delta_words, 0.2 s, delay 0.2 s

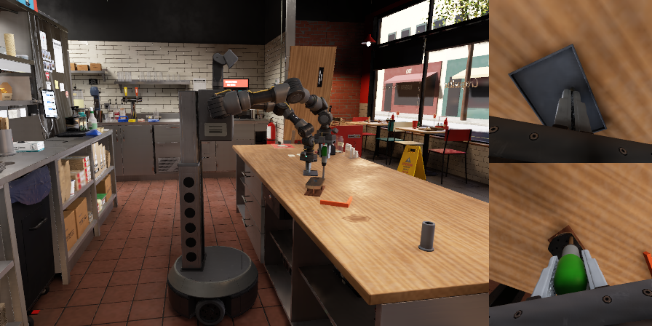R 448 327 1861, 2 100 3, 74 0 -67, 35. L 428 497 2214, 1 100 0, -67 0 74, 2. Base. Camera 1272, 0 19 98, 100 0 0

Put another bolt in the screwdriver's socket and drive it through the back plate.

R down 6 tipaway 0 close 35 L right 1 down 1 tipaway 0 close 2 B500500500
